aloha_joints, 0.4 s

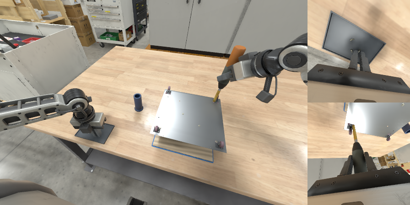R joints 64 42 -54 105 60 -72 22, 557 -128 244, 58 36 -73, -53 85 0, 34. L joints 19 72 -43 117 -116 78 55, 325 339 15, 0 0 -100, 27 -96 0, 8. Torso joints 393. Base. Head 16 46. Camera 117 22 507, 67 19 -72, 27 -96 0
[0.324, 1.263, -0.752, 2.041, -2.028, 1.355, 0.953, 0.07, 1.118, 0.734, -0.939, 1.834, 1.039, -1.255, 0.378, 0.31, 0.393, 0.000, 0.000, 0.000, 0.273, 0.801]

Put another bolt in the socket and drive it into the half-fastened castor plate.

[0.323, 1.263, -0.751, 2.042, -2.028, 1.354, 0.953, 0.00, 1.110, 0.733, -0.943, 1.830, 1.037, -1.250, 0.376, 0.00, 0.393, 0.000, 0.000, 0.000, 0.275, 0.801]
